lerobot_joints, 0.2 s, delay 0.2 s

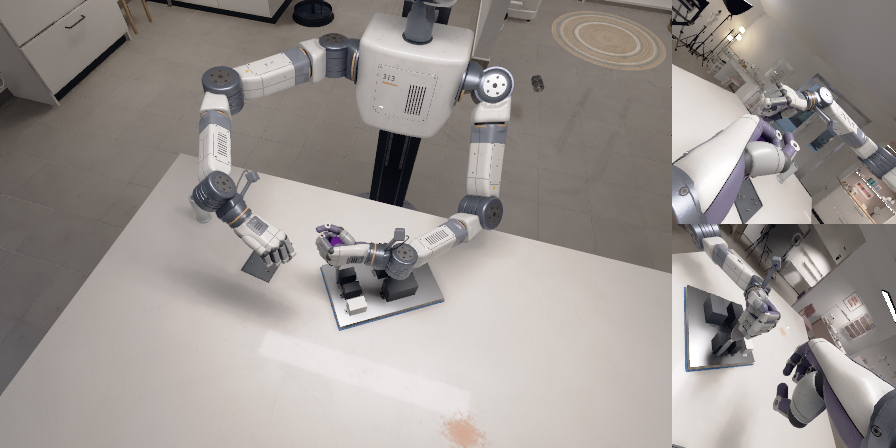R joints 92 43 -96 69 138 -55 -72, 661 -170 977, 17 22 -96, 15 96 25, 4, tips 17 33 107, 18 61 108, 6 43 74, -10 40 66, -21 39 60. L joints 42 15 -44 78 127 -44 3, 553 -106 993, -49 -87 4, -87 48 -15, 0, tips 39 -65 101, 20 -37 73, 5 -36 73, -9 -32 71, -24 -36 71. Torso joints 649. Base. Camera 1045 81 1784, -54 -16 -83, -30 95 2
{"right_j1.pos": 92.5, "right_j2.pos": 42.6, "right_j3.pos": -96.1, "right_j4.pos": 69.4, "right_j5.pos": 137.6, "right_j6.pos": -54.9, "right_j7.pos": -72.3, "right_grip.pos": 4, "right_thumb_x.pos": 17.2, "right_thumb_y.pos": 33.1, "right_thumb_z.pos": 106.5, "right_index_x.pos": 18.2, "right_index_y.pos": 60.9, "right_index_z.pos": 107.7, "right_middle_x.pos": 6.3, "right_middle_y.pos": 43.3, "right_middle_z.pos": 74.2, "right_ring_x.pos": -10.2, "right_ring_y.pos": 40.2, "right_ring_z.pos": 65.9, "right_little_x.pos": -21.2, "right_little_y.pos": 39.2, "right_little_z.pos": 59.5, "left_j1.pos": 41.5, "left_j2.pos": 14.7, "left_j3.pos": -43.9, "left_j4.pos": 78.0, "left_j5.pos": 126.5, "left_j6.pos": -43.9, "left_j7.pos": 2.6, "left_grip.pos": 0, "left_thumb_x.pos": 38.9, "left_thumb_y.pos": -65.2, "left_thumb_z.pos": 101.1, "left_index_x.pos": 19.6, "left_index_y.pos": -36.5, "left_index_z.pos": 72.9, "left_middle_x.pos": 5.4, "left_middle_y.pos": -36.1, "left_middle_z.pos": 72.9, "left_ring_x.pos": -9.2, "left_ring_y.pos": -32.4, "left_ring_z.pos": 71.2, "left_little_x.pos": -24.3, "left_little_y.pos": -35.6, "left_little_z.pos": 71.3, "t1.pos": 648.9, "forward.pos": 0.0, "left.pos": 0.0, "turn_left.pos": 0.0}

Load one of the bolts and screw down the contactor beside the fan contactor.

{"right_j1.pos": 92.4, "right_j2.pos": 42.5, "right_j3.pos": -96.1, "right_j4.pos": 69.2, "right_j5.pos": 137.6, "right_j6.pos": -55.0, "right_j7.pos": -72.3, "right_grip.pos": 4, "right_thumb_x.pos": 17.0, "right_thumb_y.pos": 33.4, "right_thumb_z.pos": 106.8, "right_index_x.pos": 17.7, "right_index_y.pos": 60.6, "right_index_z.pos": 108.1, "right_middle_x.pos": 6.2, "right_middle_y.pos": 44.0, "right_middle_z.pos": 74.6, "right_ring_x.pos": -10.2, "right_ring_y.pos": 40.3, "right_ring_z.pos": 65.5, "right_little_x.pos": -20.9, "right_little_y.pos": 39.3, "right_little_z.pos": 59.3, "left_j1.pos": 41.2, "left_j2.pos": 14.5, "left_j3.pos": -43.8, "left_j4.pos": 77.7, "left_j5.pos": 126.6, "left_j6.pos": -44.0, "left_j7.pos": 2.4, "left_grip.pos": 0, "left_thumb_x.pos": 34.9, "left_thumb_y.pos": -66.8, "left_thumb_z.pos": 100.8, "left_index_x.pos": 20.7, "left_index_y.pos": -41.9, "left_index_z.pos": 51.3, "left_middle_x.pos": 6.4, "left_middle_y.pos": -41.1, "left_middle_z.pos": 50.9, "left_ring_x.pos": -9.5, "left_ring_y.pos": -41.8, "left_ring_z.pos": 46.9, "left_little_x.pos": -21.7, "left_little_y.pos": -38.9, "left_little_z.pos": 45.9, "t1.pos": 648.6, "forward.pos": 0.0, "left.pos": -0.2, "turn_left.pos": 0.0}
